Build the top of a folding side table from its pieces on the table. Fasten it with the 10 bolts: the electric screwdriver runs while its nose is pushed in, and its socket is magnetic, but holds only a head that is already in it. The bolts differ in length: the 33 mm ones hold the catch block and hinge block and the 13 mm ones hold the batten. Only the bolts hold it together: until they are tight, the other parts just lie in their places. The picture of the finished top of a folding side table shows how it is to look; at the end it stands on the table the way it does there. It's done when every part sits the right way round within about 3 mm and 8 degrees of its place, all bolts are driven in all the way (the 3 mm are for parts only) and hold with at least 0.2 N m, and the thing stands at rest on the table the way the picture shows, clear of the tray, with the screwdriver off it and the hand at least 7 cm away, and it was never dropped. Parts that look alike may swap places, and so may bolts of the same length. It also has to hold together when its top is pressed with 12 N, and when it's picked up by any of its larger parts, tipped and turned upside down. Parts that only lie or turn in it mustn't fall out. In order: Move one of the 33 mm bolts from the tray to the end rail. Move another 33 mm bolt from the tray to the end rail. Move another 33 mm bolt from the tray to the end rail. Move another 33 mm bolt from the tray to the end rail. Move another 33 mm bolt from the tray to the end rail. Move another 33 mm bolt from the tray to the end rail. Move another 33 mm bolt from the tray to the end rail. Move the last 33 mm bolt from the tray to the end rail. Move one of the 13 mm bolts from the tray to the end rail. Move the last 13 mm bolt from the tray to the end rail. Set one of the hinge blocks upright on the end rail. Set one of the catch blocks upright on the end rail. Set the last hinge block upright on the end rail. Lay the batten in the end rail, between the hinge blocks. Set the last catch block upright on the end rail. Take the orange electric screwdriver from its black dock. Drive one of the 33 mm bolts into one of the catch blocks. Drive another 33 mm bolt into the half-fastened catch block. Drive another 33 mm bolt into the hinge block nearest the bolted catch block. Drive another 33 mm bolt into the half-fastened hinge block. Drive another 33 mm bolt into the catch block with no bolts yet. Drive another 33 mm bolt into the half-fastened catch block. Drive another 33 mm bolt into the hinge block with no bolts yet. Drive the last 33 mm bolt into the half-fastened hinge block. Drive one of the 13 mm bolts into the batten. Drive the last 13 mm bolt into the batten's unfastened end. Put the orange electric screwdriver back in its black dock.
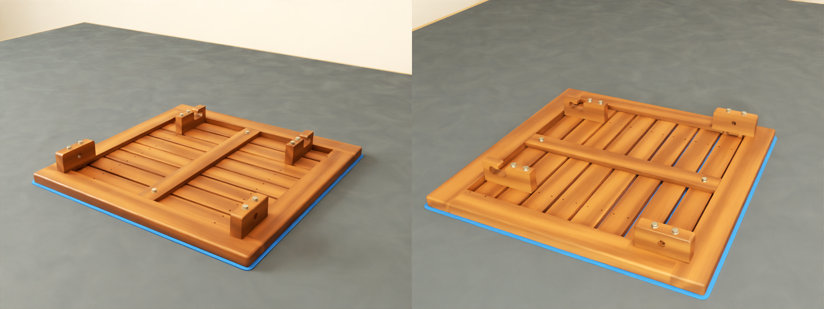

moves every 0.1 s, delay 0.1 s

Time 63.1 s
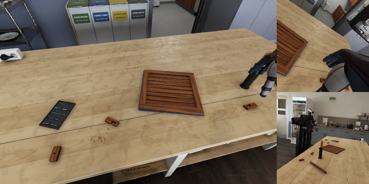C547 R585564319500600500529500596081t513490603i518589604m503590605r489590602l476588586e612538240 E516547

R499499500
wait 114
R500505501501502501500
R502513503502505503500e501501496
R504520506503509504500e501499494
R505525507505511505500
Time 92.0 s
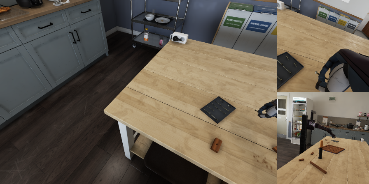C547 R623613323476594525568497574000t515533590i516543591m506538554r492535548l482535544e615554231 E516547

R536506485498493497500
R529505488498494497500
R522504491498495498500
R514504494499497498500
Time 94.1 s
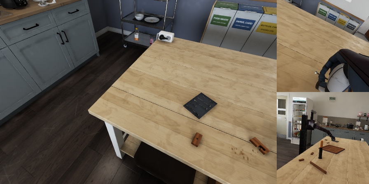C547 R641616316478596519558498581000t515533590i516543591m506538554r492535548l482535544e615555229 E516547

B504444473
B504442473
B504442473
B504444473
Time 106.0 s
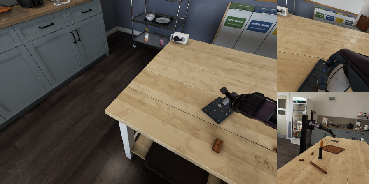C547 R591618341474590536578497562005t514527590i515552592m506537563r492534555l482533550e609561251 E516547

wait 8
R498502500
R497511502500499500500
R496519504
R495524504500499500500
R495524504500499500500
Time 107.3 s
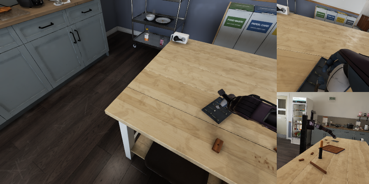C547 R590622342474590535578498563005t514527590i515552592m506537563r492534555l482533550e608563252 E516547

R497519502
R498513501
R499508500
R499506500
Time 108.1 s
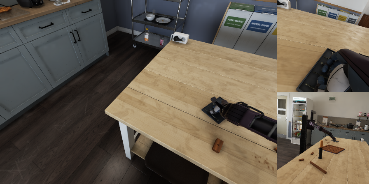C547 R589633344474590535577498564005t515527590i515552592m506537563r492534555l482533550e606569255 E516547

R499501499
R499502500t500505500i500495500
hold
Ri500495500
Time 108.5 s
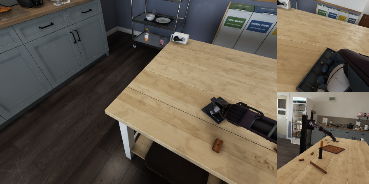C547 R589633344473590535577498564003t515528590i515551592m506537563r492534555l482533550e606570255 E516547

Rt499503500i501495500
Ri501495500
Rt499503501
Rt499499500i500499499
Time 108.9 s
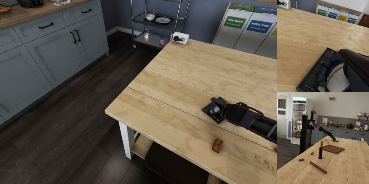C547 R589633344473590535577498564000t515533590i516544592m506537563r492534555l482533550e605570255 E516547

Rt500502498i500497497m500500498r500500499l500500499
Rm500500497r500500497l500500498
Rt500503498i501496498
R499500499t500503499m500500497l501500498
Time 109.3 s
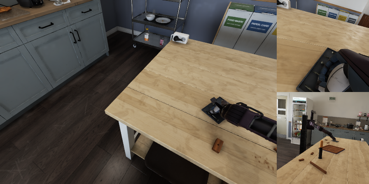C547 R589634344474590535577498564000t515533589i516544591m506537561r492534554l482533549e605570255 E516547

Rr500500498l501500498
Rm500500497r500500498
Rr500500498l500500498
Rm500500497r500500498
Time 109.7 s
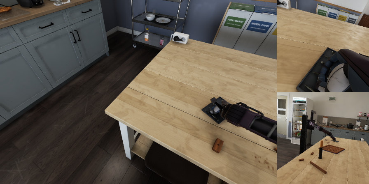C547 R589634344474590535577498564000t515533590i516543591m506537557r492534551l483533546e605570255 E516547

Rl500501499
R499499500r500501498
R499496500l500501499
R499494500
R499492500t500504498r500501499l500501499e502493500
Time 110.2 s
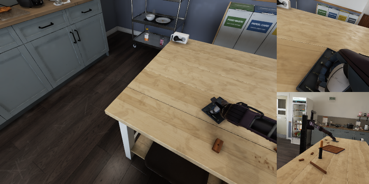C547 R589633344474590535577498564000t515532590i516543591m506537555r492535549l482534544e605569255 E516547

R499487499
R499481499
R499473501500499500500
R500465503499497499500
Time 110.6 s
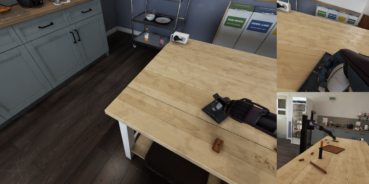C547 R589626344474590535577498564000t515532590i516543591m506537555r492536548l482535543e607566254 E516547

R500468508497493496500t501504498
R501479514495488494500
R501489518495485493500e493485516
R501494519495484492500
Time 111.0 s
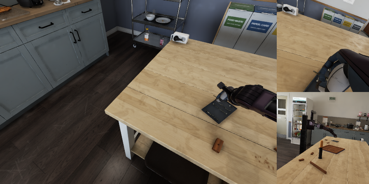C547 R590616348475593527568497573000t515532590i516543591m506537555r492536548l482535543e607559256 E516547

R502498518495484491500
R502500518494485492500
R501500517495486492500
R500500515496487493500
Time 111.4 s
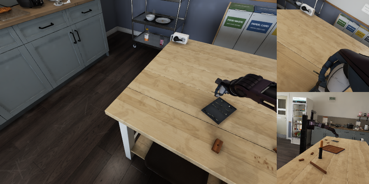C547 R591616355481597514549497587000t515532590i516543591m506537555r492536548l482535543e602556264 E516547

R500500511497489494500
R501500508498492496500
R500500505498495497500
R499500502
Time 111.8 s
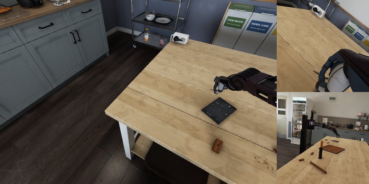C547 R592617360487599507536498593000t515532590i516543591m506537555r492536548l482535543e598556270 E516547

Ri500497499
R499499499501501500500
hold
hold
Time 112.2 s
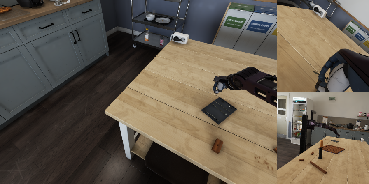C547 R592617360488599507535498594000t515532590i516543592m506537555r492536548l482535543e597556271 E516547

hold
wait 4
B500499499
B502495492
B505487480
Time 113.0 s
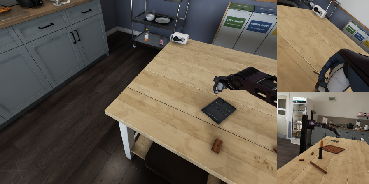C547 R592617360488599507535498594000t515532590i516543592m506537555r492536548l482535543e597556271 E516547

B508478465
B510469452
R502500499 B512462440
B513457433
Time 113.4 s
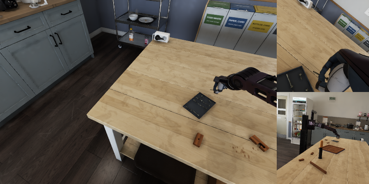C547 R592617360488599507535498593000t515532590i516543592m506537555r492536548l482535543e595556272 E516547

B514454429
B514453428
B514455429
B513458434
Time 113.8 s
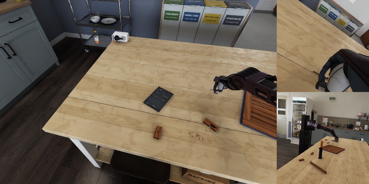C547 R592617360488599507535498593000t515532590i516543592m506537555r492536548l482535543e593556273 E516547

B512464443
B510471454
B507479466
B504488481
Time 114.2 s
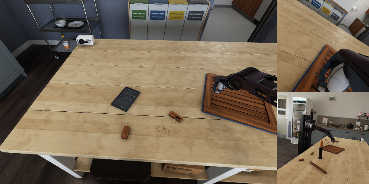C547 R591617360488599507535498594000t515532590i516543592m506537555r492536548l482535543e595556272 E516547

hold
hold
hold
hold
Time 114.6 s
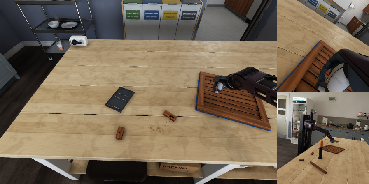C547 R592617360488599507535498594000t515532590i516543592m506537555r492536548l482535543e598556271 E516547

hold
Rt501504498
hold
hold
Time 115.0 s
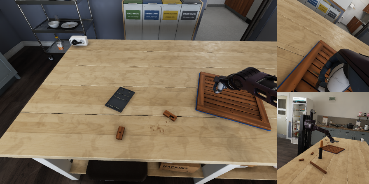C547 R592617360488599507535498594000t515532590i516543592m506537555r492536548l482535543e597556271 E516547

hold
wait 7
R499506499
R499516500
R500522500
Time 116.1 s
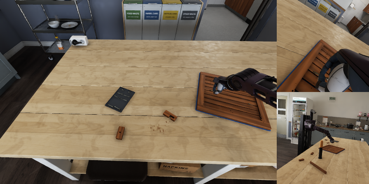C547 R592619360488599507535498594000t515532590i516543592m506537555r492536548l482535543e597557271 E516547

R500524500
R500521500
R499516499
R499511499
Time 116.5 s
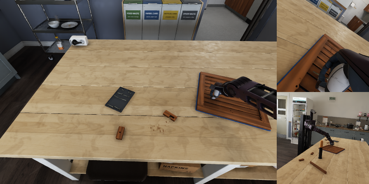C547 R592629360488599507535498594000t515533590i516543592m506537555r492536548l482535543e595562272 E516547

R499506499500501500500
R499504500
R499504500
R499503499
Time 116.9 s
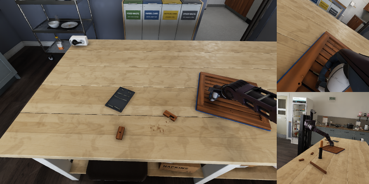C547 R592632360488599507536498593000t515533590i516543592m506537555r492536548l482535543e594564273 E516547

R499501499
R499501499t500502499i500499499
Rt500499500i500501500
R497500500t500497500i500503500
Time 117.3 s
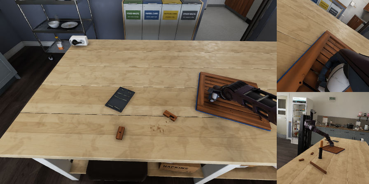C547 R592633360488599507536498593000t515532590i516543592m506537555r492536548l482535543e594565273 E516547

R495499502
R494499503t500499500i499504500m500500502r500500501l500500501
R496499504m500500505r500499504
Rm500500505r500499503l500498504
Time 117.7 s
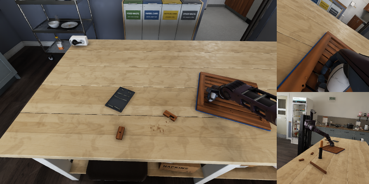C547 R591633361488599507536498593000t515530590i515547592m506537556r492535549l482535544e593565274 E516547

R498500500t499500500m500500502l500499503
R497500496m499500502r500500502
R496499492l500500501
R497499492m500500502l500500501
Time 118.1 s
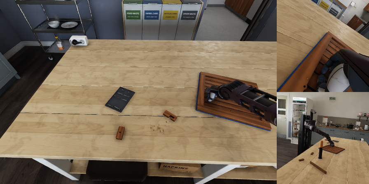C547 R590633361488599507536498593000t514530590i515548592m505537560r492535552l482534547e593566274 E516547

R498499496m500500502r500500502l500500501
Rl500500501
Rr500499502l501499502
hold
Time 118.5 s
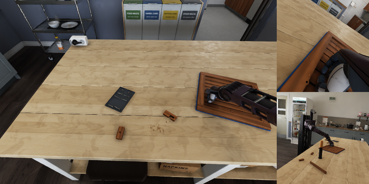C547 R590633360488599507536498593000t514530590i515549592m505536562r492534555l482533549e594565272 E516547

R499499499
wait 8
Rt500497501i500503500
R499497501
R500495502t500497500e499494503
R500490501
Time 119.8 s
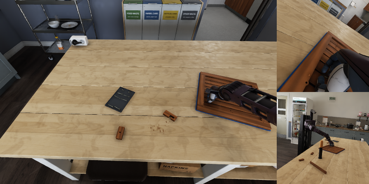C547 R590632360488599507536498593003t514528591i515551592m505536562r492534555l483532550e594565273 E516547

R500485500
R500479499
R499473498
R502472492502505502500
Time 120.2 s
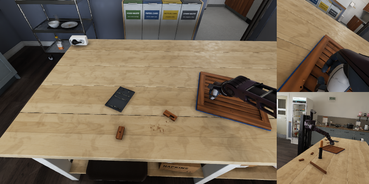C547 R590625360488599507536498593004t514527590i515551592m505536562r492534555l483532550e595561272 E516547

R507477484503510504500
R511484479504513506500
R511492477505515507500
R510496477505516507500
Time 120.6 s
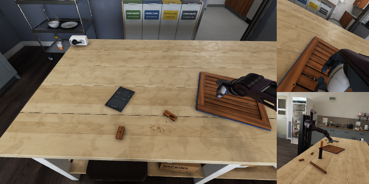C547 R593616354483597514550496586005t514527590i515551592m505536562r492534555l483532550e602556265 E516547

R510499477505515507500
R511501477505515507500
R511502477505515506500
R510503479505514506500
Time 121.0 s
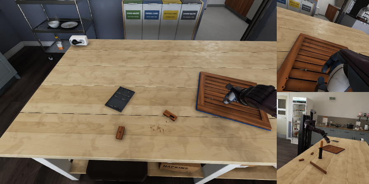C547 R598616344478594527569496572005t514527590i515551592m505536562r492534555l483532550e608558254 E516547

R508503482504512505500e507502482
R506503485503509504500
R504502489502507503500
R502501494501504502500
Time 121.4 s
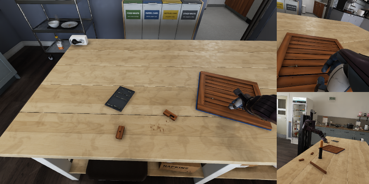C547 R602617338476590536580497560005t514527590i515551592m505536562r492534555l483532550e611559246 E516547

hold
hold
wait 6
B500501502
R499500499 B498506510
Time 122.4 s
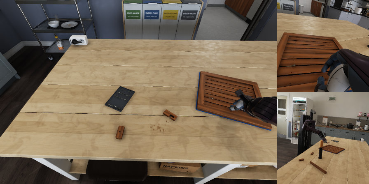C547 R602617337476590537581498558005t514527590i515551592m505536562r492534555l483532550e611559245 E516547

B494514523
B490523538
B486531551
B484537560
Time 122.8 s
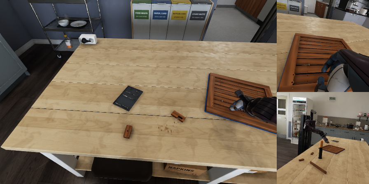C547 R601618337476590537581498558005t514527590i515551592m505536562r492534555l483532550e610559245 E516547

B482542568
B480544572
B480544573
B481541569
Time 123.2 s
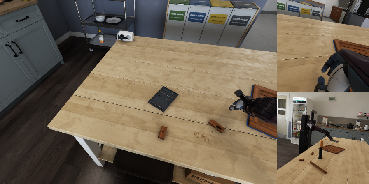C547 R602617337476590537581498558005t514527590i515551592m505536562r492534555l483532550e611559244 E516547

B482539564
B485533555
B489526544
B492519532
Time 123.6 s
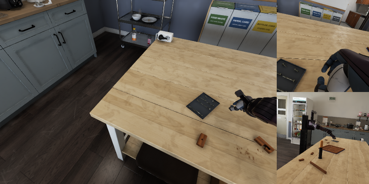C547 R603617337476590537581498558005t514527590i515551592m505536562r492534555l483532550e612559244 E516547

B496510516
hold
hold
hold
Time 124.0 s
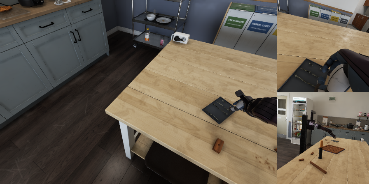C547 R603617337476590537581498558005t514527590i515551592m505536562r492534555l483532550e612559244 E516547

hold
R497498500
hold
hold
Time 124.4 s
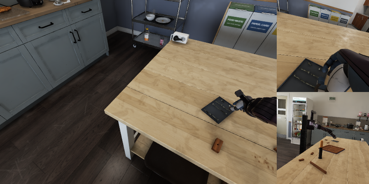C547 R602617337476590537581498558005t514527590i515551592m505536562r492534555l483532550e612559244 E516547

hold
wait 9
R498506501
R496516503
R495523504
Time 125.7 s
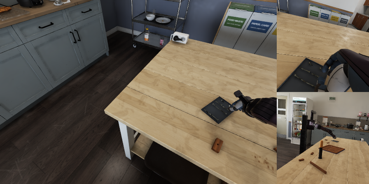C547 R602619337476590537581498558005t514527590i515551592m505536562r492534555l483532550e611560245 E516547

R495525504
R496521503
R497516501
R498510501
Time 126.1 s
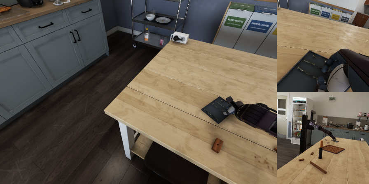C547 R600629339476590537581498558005t514527590i515551592m505536562r492534555l483532550e609565248 E516547

R499506500
R499505500
R499504499
R499502500
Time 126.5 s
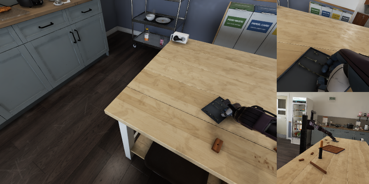C547 R600632339476590537581498558005t514527590i515551592m505536562r492534555l483532550e609567249 E516547

R499501500
R499501500
R499501499
hold
Rt500500501
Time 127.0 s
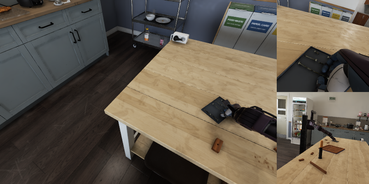C547 R600633339476590537581498558004t515527590i515551592m505536562r492534555l483532550e608568249 E516547

Rt500505501i500495500
hold
Ri501495500
Rt500503500i501495500
Rt499503500i500495499
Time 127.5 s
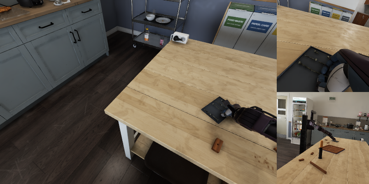C547 R600633339476590537581498558000t515532590i516547592m505536562r492534555l483532550e609568249 E516547

Rt499503500
Rt499499499i500499499
Rt500502498i501497498m500500499r500500499l500501499
R499501500i501496498m500500497r500500497l500500498
